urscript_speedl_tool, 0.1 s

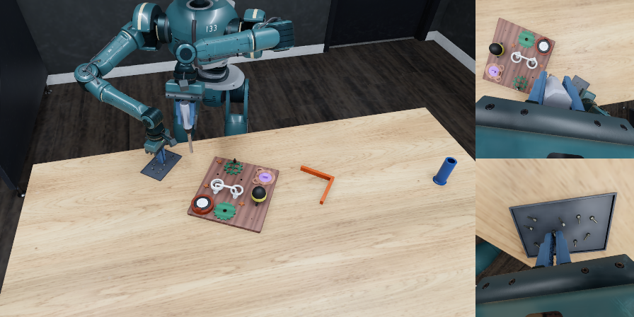R -309 1029 1006, 0 100 1, -37 0 -93, 6. L -167 730 882, -5 94 -34, -99 0 15, 28. Base. Camera 1044, 0 72 70, 100 1 0

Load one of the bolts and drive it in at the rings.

speedl(in_tool([-0.002, 0.000, 0.004, 0.00, 0.00, 0.00]), a=5) # right
rq_move(247) # right
speedl(in_tool([0.000, 0.000, 0.000, 0.00, 0.00, 0.00]), a=5) # left
rq_move(254) # left
set_base([0.000, 0.000, 0.00])
